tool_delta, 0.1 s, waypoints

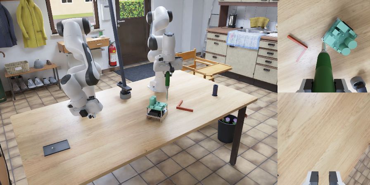R -302 660 1134, 35 92 16, 91 -31 -26, 15. L 185 526 1443, -1 100 0, -99 -1 -16, 30. Camera 845, -1 41 91, 100 3 0

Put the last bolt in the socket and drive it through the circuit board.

R450419472516493437495 L500499515501500500470
